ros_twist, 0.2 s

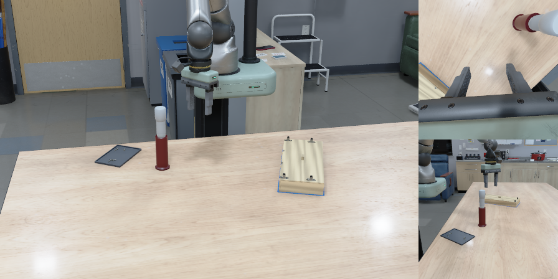R 509 -159 211, 2 -2 -100, -79 -62 -1, 60. Base. Camera 2040 -420 771, -90 17 -39, 19 98 0

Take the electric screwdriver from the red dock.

twist: {linear: {x: -0.065, y: -0.169, z: 0.061}, angular: {x: 0.03, y: 0.08, z: 0.70}}
gripper: {position: 0.060}
cmd_vel: {linear: {x: 0.000, y: 0.000}, angular: {z: 0.00}}
